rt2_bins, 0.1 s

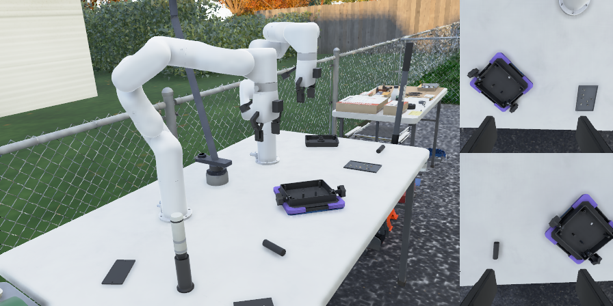R 372 -155 311, 0 0 -100, 5 100 0, 89. L 345 188 371, -4 0 -100, -3 100 1, 89. Camera 1039 -1213 677, -59 74 -32, 80 60 -7

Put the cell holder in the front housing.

0 139 115 126 128 128 111 14 132 127 126 128 140 139 9
